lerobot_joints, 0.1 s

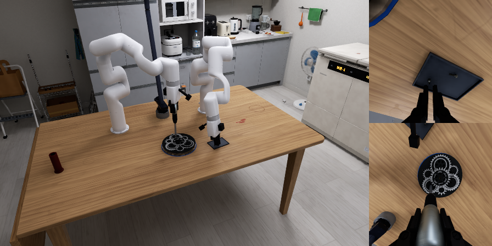R joints 30 -10 17 126 4 64 -3, 344 -20 236, -1 1 -100, 73 -68 -1, 34. L joints 4 16 15 134 -32 26 -99, 504 186 41, 18 11 -98, -56 83 -1, 8. Camera 1560 -420 902, -80 30 -52, 37 93 -3
{"right_j1.pos": 29.6, "right_j2.pos": -9.8, "right_j3.pos": 16.6, "right_j4.pos": 125.7, "right_j5.pos": 3.7, "right_j6.pos": 63.9, "right_j7.pos": -2.8, "right_grip.pos": 38, "left_j1.pos": 4.3, "left_j2.pos": 15.9, "left_j3.pos": 14.7, "left_j4.pos": 134.4, "left_j5.pos": -32.1, "left_j6.pos": 26.1, "left_j7.pos": -98.7, "left_grip.pos": 9}

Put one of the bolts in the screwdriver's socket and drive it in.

{"right_j1.pos": 29.6, "right_j2.pos": -9.6, "right_j3.pos": 16.6, "right_j4.pos": 126.5, "right_j5.pos": 3.7, "right_j6.pos": 62.9, "right_j7.pos": -2.8, "right_grip.pos": 25, "left_j1.pos": 4.3, "left_j2.pos": 15.9, "left_j3.pos": 14.7, "left_j4.pos": 134.4, "left_j5.pos": -32.2, "left_j6.pos": 26.1, "left_j7.pos": -98.6, "left_grip.pos": 10}
